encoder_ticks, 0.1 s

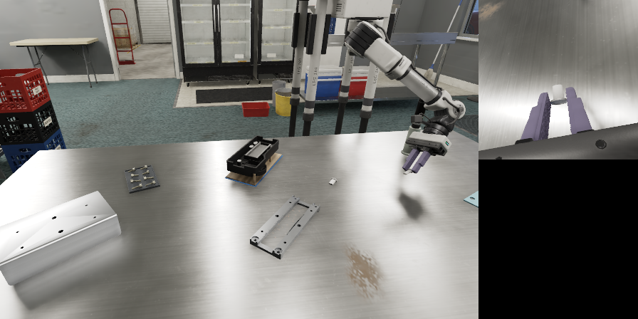R joints 32 100 -123 107 59 -89 -18, 766 -38 57, 35 -62 -70, -94 -25 -24, 22. Torso joints 653. Base. Camera 1502 -672 520, -88 10 -47, 11 99 -1
2416,3189,643,3261,2716,1031,1842,22,653,0,0,2048

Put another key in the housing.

2502,3189,684,3316,2698,1021,2042,20,655,0,0,2048
